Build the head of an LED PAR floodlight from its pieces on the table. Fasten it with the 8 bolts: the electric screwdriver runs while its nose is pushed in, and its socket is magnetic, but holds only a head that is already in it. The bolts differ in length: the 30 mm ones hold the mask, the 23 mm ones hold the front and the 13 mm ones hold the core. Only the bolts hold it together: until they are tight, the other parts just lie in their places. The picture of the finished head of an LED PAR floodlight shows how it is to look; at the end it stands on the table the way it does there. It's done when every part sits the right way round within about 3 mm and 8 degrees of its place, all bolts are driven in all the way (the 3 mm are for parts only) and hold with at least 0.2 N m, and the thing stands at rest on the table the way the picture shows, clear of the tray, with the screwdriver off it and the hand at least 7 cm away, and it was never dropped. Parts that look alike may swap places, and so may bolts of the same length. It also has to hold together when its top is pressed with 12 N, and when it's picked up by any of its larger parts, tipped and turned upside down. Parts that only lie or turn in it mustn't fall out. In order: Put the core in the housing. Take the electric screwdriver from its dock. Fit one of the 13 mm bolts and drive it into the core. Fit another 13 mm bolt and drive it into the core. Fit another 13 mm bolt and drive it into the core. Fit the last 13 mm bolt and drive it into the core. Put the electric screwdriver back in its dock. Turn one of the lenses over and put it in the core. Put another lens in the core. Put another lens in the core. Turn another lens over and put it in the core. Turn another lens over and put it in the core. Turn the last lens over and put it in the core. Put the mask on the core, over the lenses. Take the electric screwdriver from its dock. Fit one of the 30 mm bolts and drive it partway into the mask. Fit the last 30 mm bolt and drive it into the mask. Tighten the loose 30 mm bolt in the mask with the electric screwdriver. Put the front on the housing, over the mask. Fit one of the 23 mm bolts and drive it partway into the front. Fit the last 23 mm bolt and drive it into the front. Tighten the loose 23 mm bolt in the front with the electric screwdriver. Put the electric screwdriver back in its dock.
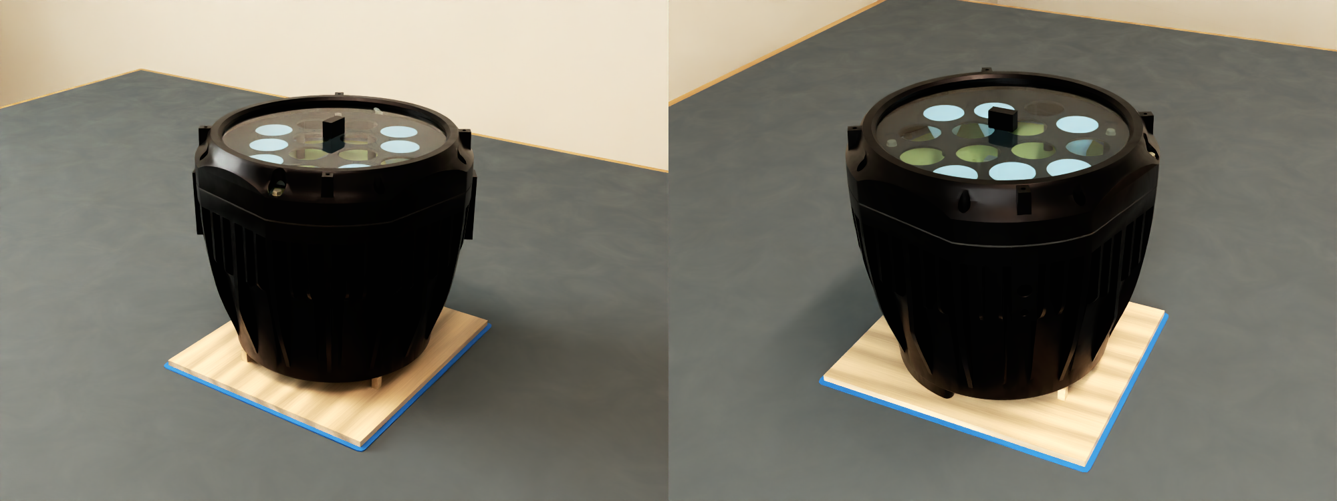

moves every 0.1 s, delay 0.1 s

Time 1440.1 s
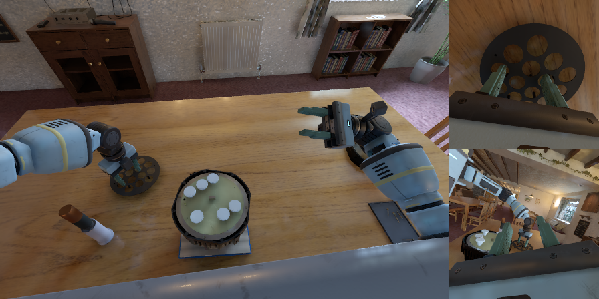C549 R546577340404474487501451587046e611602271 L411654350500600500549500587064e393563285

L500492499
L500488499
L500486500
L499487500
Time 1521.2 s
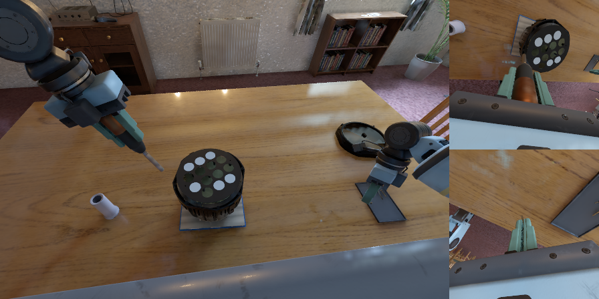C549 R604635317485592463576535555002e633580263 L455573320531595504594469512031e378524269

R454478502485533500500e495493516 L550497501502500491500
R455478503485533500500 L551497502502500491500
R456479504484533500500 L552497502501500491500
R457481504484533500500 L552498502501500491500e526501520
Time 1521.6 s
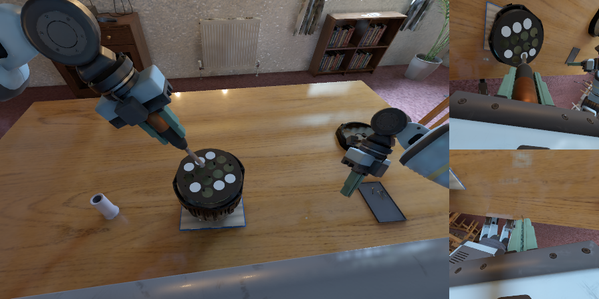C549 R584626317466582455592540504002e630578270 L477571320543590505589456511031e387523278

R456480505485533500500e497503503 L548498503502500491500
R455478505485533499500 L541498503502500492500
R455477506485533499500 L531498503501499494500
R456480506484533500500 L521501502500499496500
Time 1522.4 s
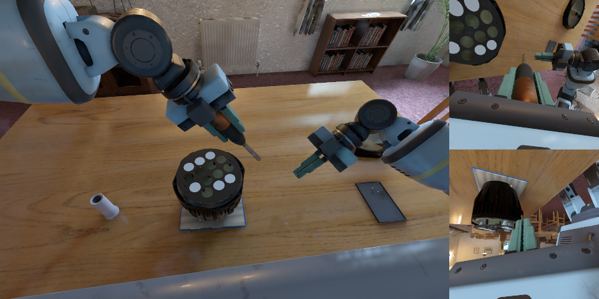C549 R545608322429566474546516413002e626583272 L504571322557582507581443511031e402525288

R466488505491521500500
R475490503494515500500
R484493502497509500500 L500499500
R490496501498504500500
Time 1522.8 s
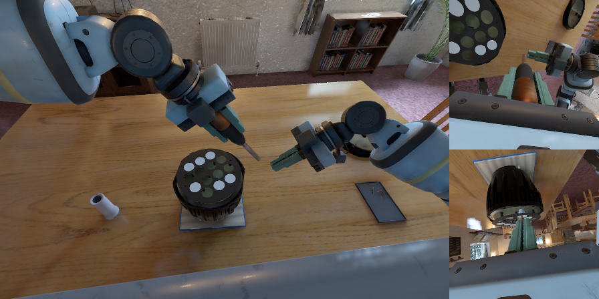C549 R530602324424563489516502401002e623584275 L504571322557582507581443511031e402525288

R495498501
hold
hold
hold
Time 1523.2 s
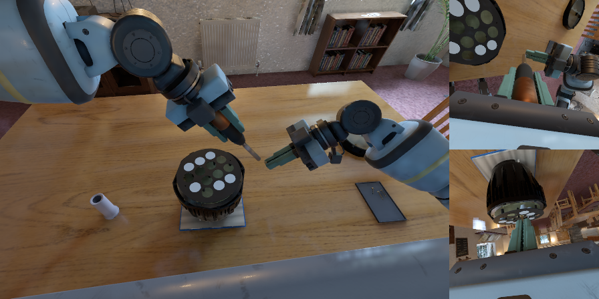C549 R527601324423563490513500401002e622585276 L504571322557582507581443511031e402525288

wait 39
R499500500
R497500500
R494501500
R492499500
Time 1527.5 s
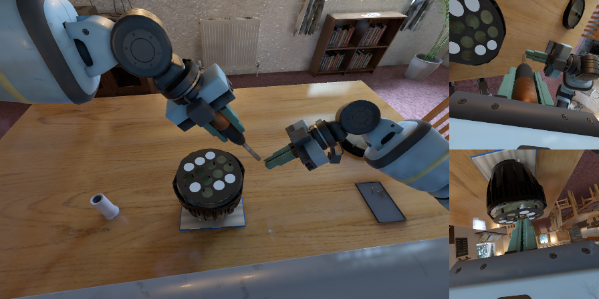C549 R526601324423563490513500401002e622585277 L504571322557582507581443511031e402525288

R491495499
R493493499
R495493499
R498494499
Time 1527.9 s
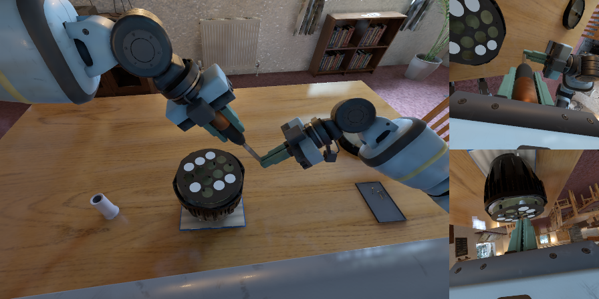C549 R523599324423563490513500401002e620585279 L504571322557582507581443511031e402525288

R500496499
R500498500
hold
R499499501
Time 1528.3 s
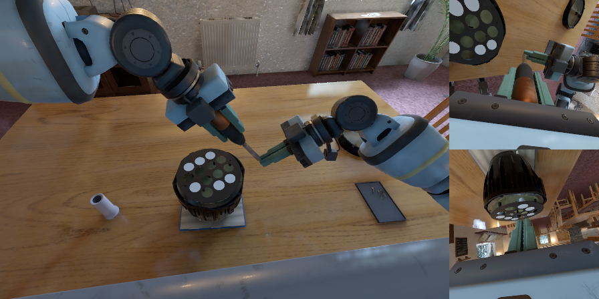C549 R523598324423563490513500401002e619585279 L504570322557582507581443511031e402525288

R499500501
hold
R500500499
hold
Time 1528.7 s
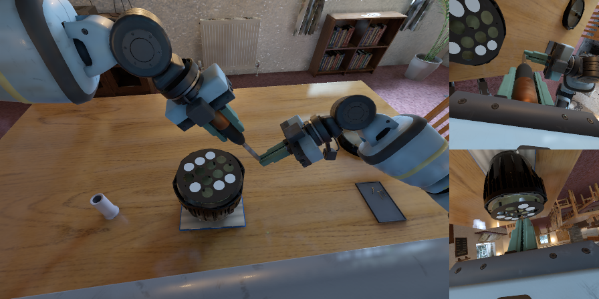C549 R523598324423563490513500401002e619585280 L504571322557582507581443511031e402525288

R501499499
hold
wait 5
R499498500
R498496500
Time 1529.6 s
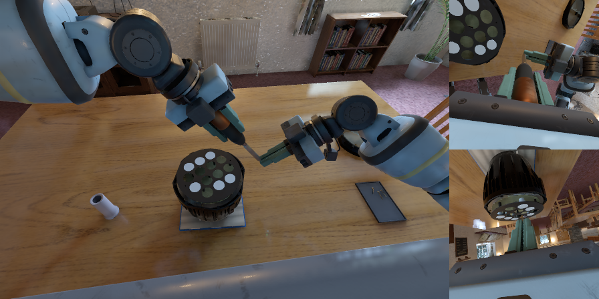C549 R523598324423563490513500401002e619585279 L504571322557582507581442511031e402525288

R496494499
R495492499
R495492499
R496494499
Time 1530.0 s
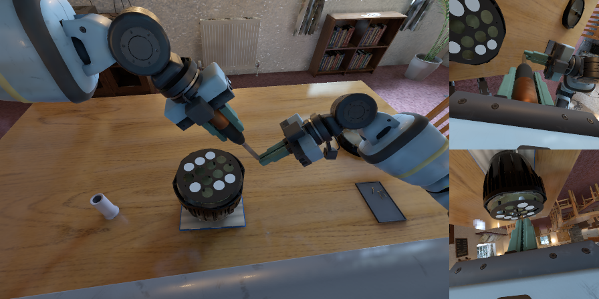C549 R522597324424564490512500401000e619584280 L504570322557582507581442511031e402525288

hold
hold
hold
hold
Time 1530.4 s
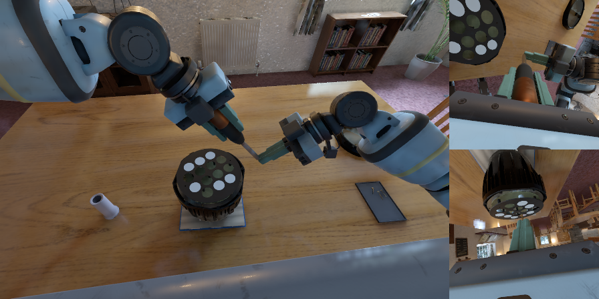C549 R522596324424564490512500401000e618584281 L504570322557582507581443511031e401525288

R499499500
R501501501
R501501500
R501500500
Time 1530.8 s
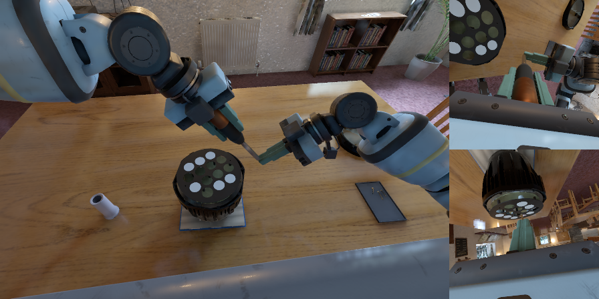C549 R522596324424564490513500401000e619585280 L504570322557582507581443511031e402525288

hold
hold
hold
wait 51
R500500500500500500514
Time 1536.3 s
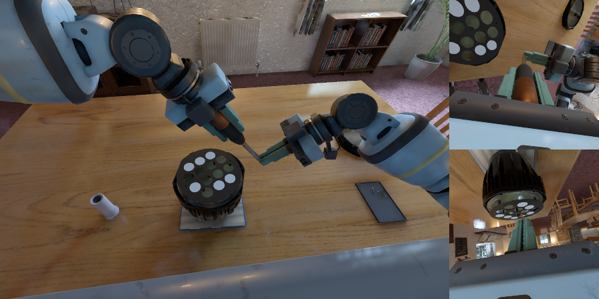C549 R522597324423564490513500401002e619585280 L504570322557582507581442511031e402525288

hold
hold
hold
hold
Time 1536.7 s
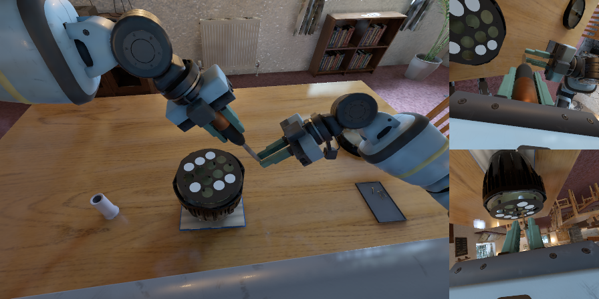C549 R522597324423564490513500401016e619585280 L504571322557582507581443511031e402525288

R502499500
R505497500
R510496501501500500500 L500499502500500502500
R514495502501499500500 L500500506500500506500
R522497503502497499500 L501501510499500511500
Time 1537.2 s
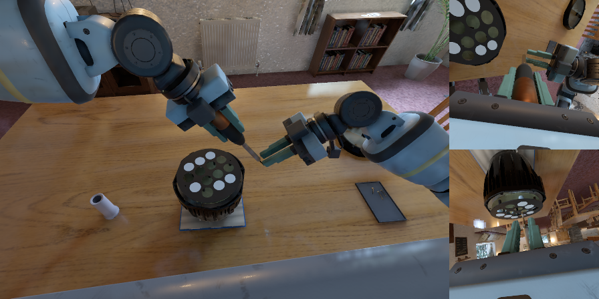C549 R524596324423564491513501401016e620584279 L504571322556583507582444511031e403524289

R530501503503494497500 L500502515498500516500
R536507502504490496500 L499502520497500522500
R541513502506487494500 L499502523497500525500e555481508
R544520502508485493500 L499502522498500524500
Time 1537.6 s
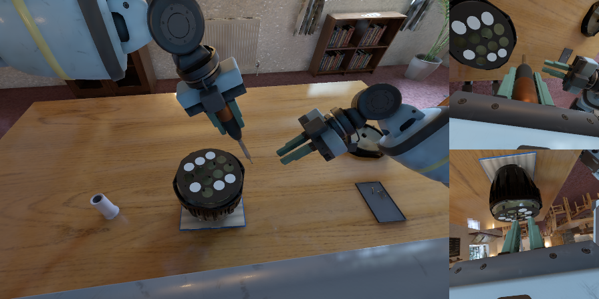C549 R537596325427567487522504403016e625580276 L504572329534594504593465512031e416519292

R544523501509484492500 L499502519499500520500
R545525500509483492500 L499504514499500515500
R548523501510482492500 L499504509499500509500
R550523501510482491500 L500504504500500505500
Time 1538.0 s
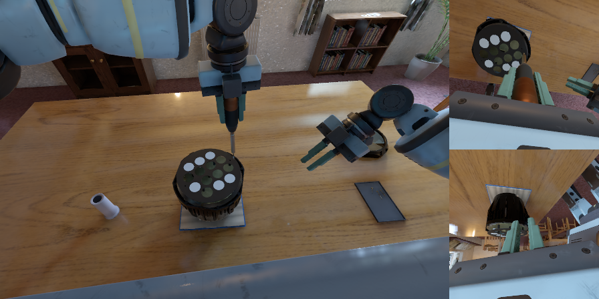C549 R556606326439576479545513412016e629577273 L504574337504600500599495512031e437516294

R549523500510482491500 L500504501
R548524501510482492500 L500502500
R547524503509482492500
R547523505509482491500
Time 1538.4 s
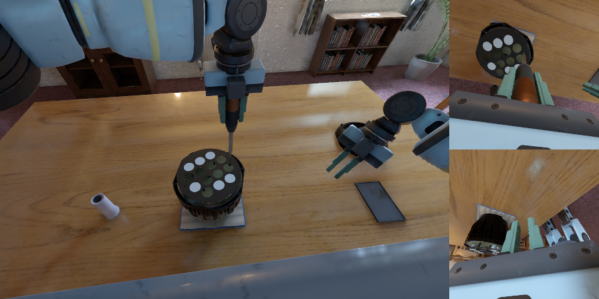C549 R578616327455586477569518430016e633574269 L504575338500600500599500512031e440517295

R548523505510482491500
R550523503510482491500
R551524501510482491500
R550524503510482492500
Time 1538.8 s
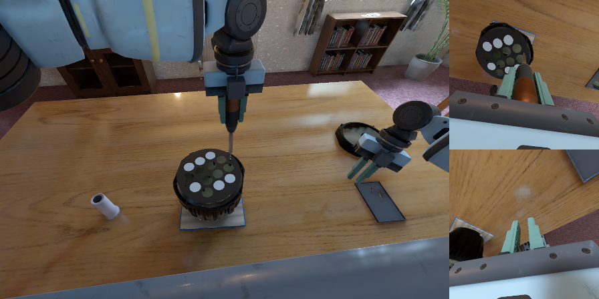C549 R600626329472594480587516454016e635571265 L504575338500600500599500512031e440517295

R548523505510482492500
R547523507510482492500
R546523506509483492500
R542521505508485492500
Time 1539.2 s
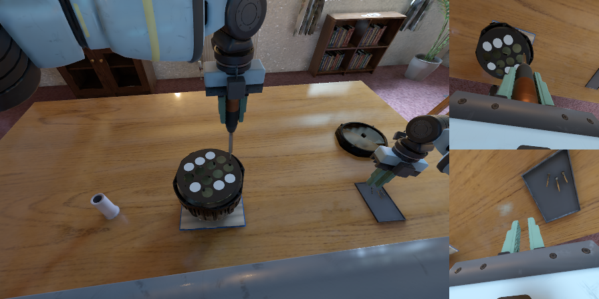C549 R621637331488599488598510482016e637570262 L504575338500600500599500512031e440517295

R535517504508487493500
R526512503506490495500
R517508501504494497500
R509505500502497498500
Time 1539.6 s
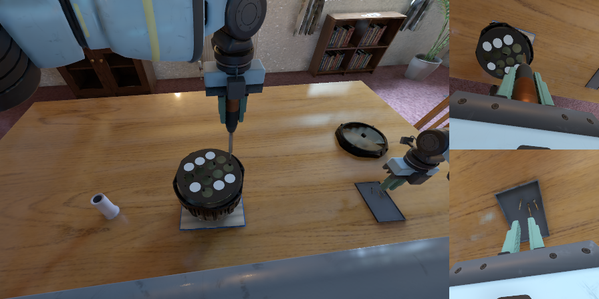C549 R637644332499600498600501503016e638569259 L504575338500600500599500512031e440517295

hold
R500500500
hold
hold
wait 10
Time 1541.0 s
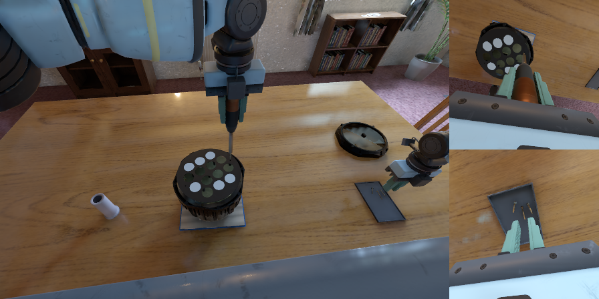C549 R639646332500600499600500505016e639569259 L504575338500600500599500512031e440517295

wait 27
L500500500
L500501501
L500503501
L501504501
L501503501
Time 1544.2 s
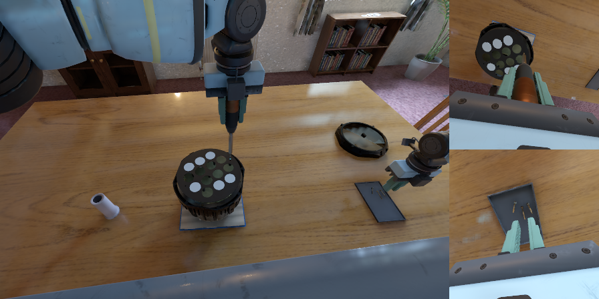C549 R639646332500600499600500505016e639569259 L504577339500600500599500512031e440518295

L501502500
L500502500
L500503500
L500504500
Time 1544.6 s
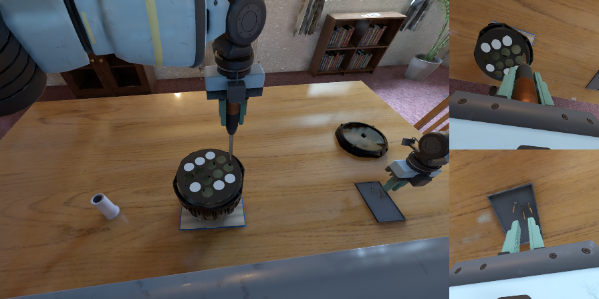C549 R639646332500600499600500505016e639569259 L504578339500600501599500512031e440519295

L500499500
hold
hold
hold
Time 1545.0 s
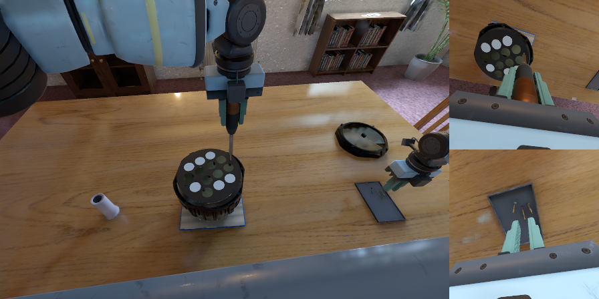C549 R639646332500600499600500505016e639569259 L504578339500600500599500512031e440519295

hold
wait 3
L499498499
hold
L499499500
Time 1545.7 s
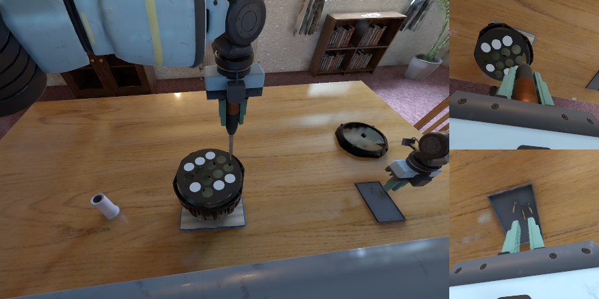C549 R639646332500600499600500505016e639569259 L504578339500600500599500512031e440519295

L499500500
hold
L501500499
L502500500
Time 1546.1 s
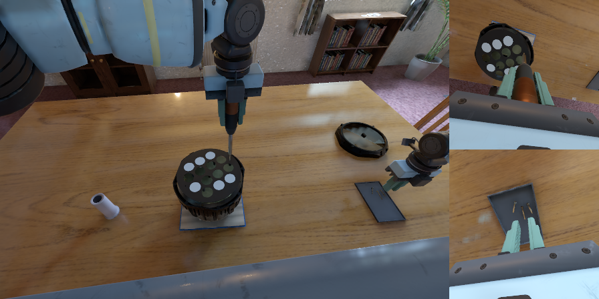C549 R639646332500600499600500505016e639569259 L503578339500600500599500512031e440519295

hold
L499499501
hold
L500499499
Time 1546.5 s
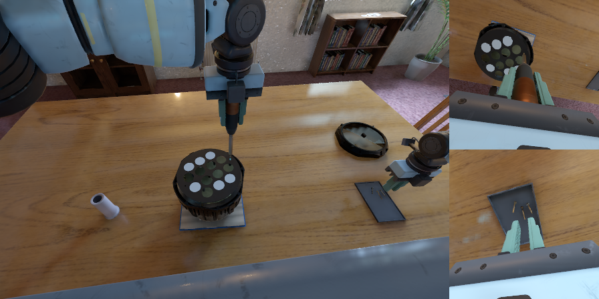C549 R639646332500600499600500505016e639569259 L504578339500600500599500512031e440519295

hold
L500500499
L500501500
L499502501
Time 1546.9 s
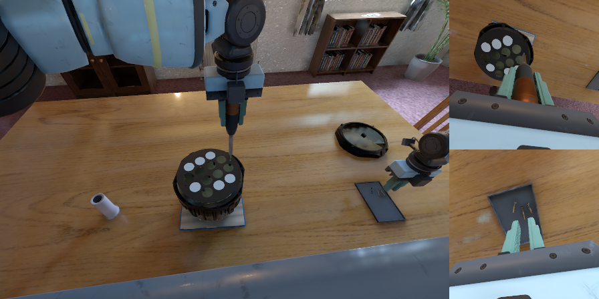C549 R639646332500600499600500505016e639569259 L504578339500600501599500512031e440519295

L500502500
L500503499
L501504500
L500505501
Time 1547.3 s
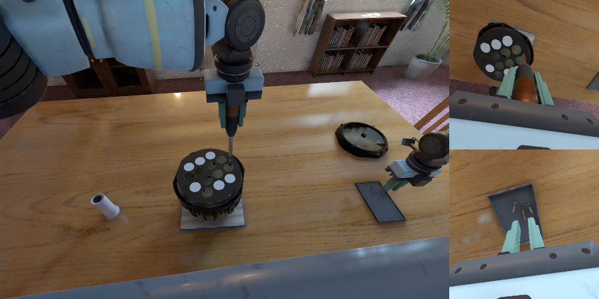C549 R639646332500600499600500505016e639569259 L504580339500600500599500512031e440520296

L500504501
L500504501
L501503501
hold
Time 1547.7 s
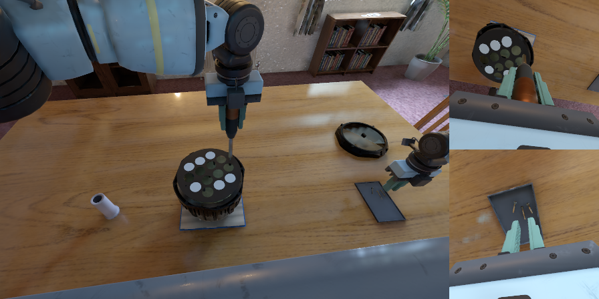C549 R639646332500600499600500505016e639569259 L504582339500600500599500512031e440521296

hold
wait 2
L500500499
L500501499
L500502499
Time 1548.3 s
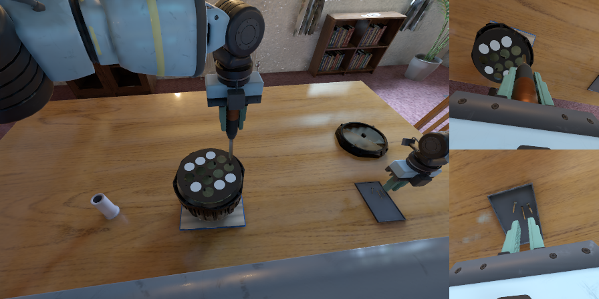C549 R639646332500600499600500505016e639569259 L504582339500600501599500512031e440521296

L500502500
hold
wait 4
L499499500
L498499499
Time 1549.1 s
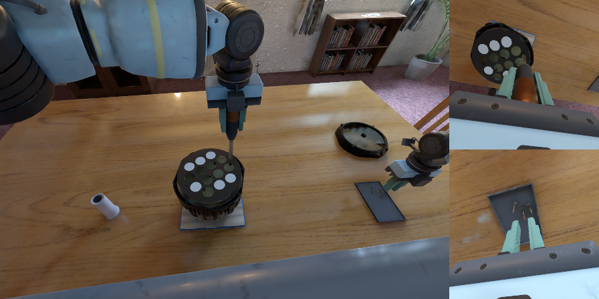C549 R639646332500600499600500505016e639569259 L504583339500600500599500512031e440522296

hold
L500499498
L501499499
L502499500
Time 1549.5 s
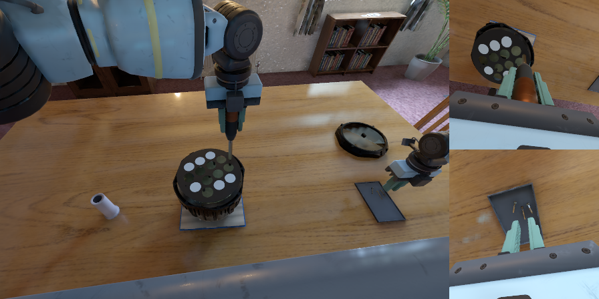C549 R639646332500600499600500505016e639569259 L504583339500600501599500512031e439521296

L502500501
L501500502
L500499502
hold
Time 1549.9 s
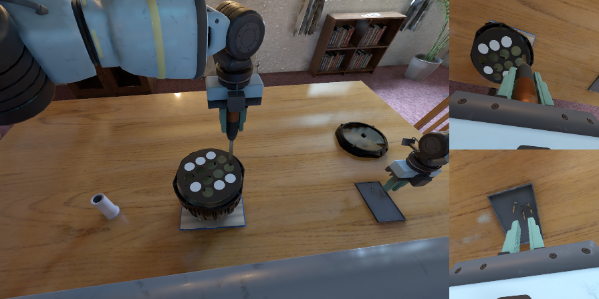C549 R639646332500600499600500505016e639569259 L504583339500600500599500512031e440522296

L499498501
L498499500
hold
L499500498
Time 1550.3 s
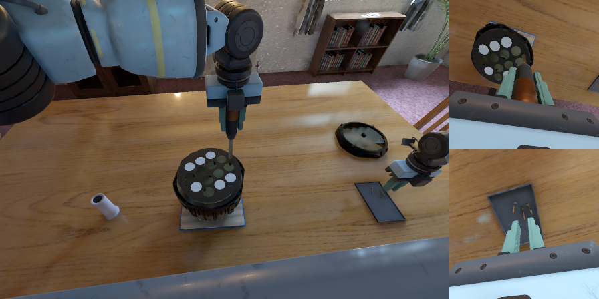C549 R639646332500600499600500505016e639569259 L504583339500600500599500512031e440522296

hold
L501499499
L501499500
hold
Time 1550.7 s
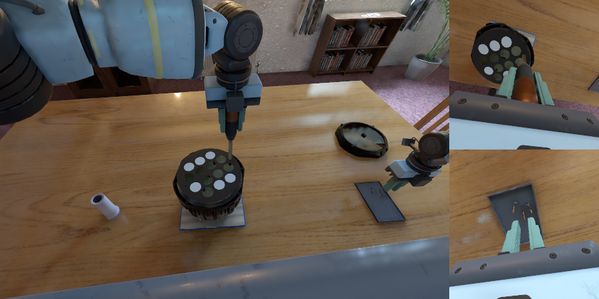C549 R639646332500600499600500505016e639569259 L504583339500600501599500512031e440522296

hold
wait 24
L500500500
L500503500
L500506500
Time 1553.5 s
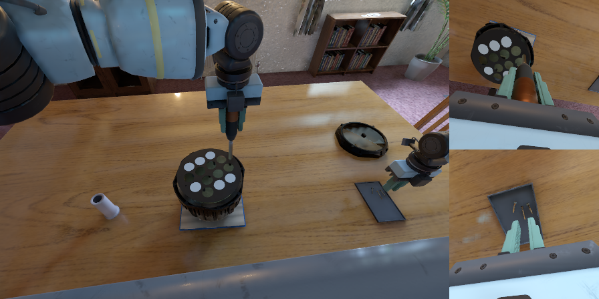C549 R639646332500600499600500505016e639569259 L504583339500600500599500512031e440522296

L500507500
L500507500
hold
L500506500
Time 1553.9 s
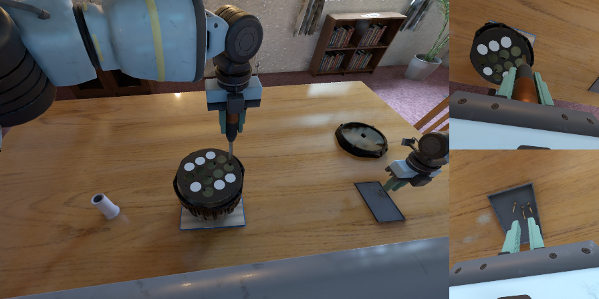C549 R639646333500600499600500505016e639569259 L504585339500600501599500512031e440523297

hold
hold
L500506500
hold
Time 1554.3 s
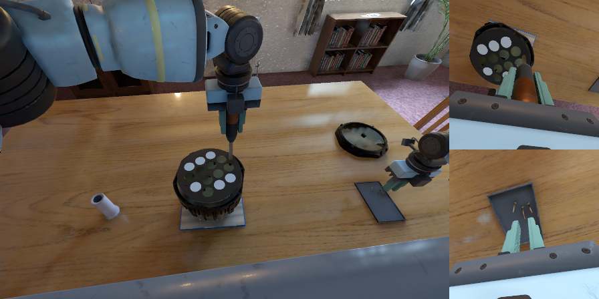C549 R639646333500600499600500505016e639569259 L504585339500600501599500512031e440523297

hold
hold
hold
hold
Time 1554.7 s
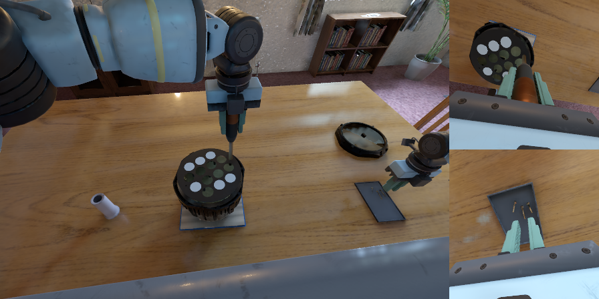C549 R639646333500600499600500505016e639569259 L504585339500600501599500512031e440523297

hold
hold
L500504500
L500501500
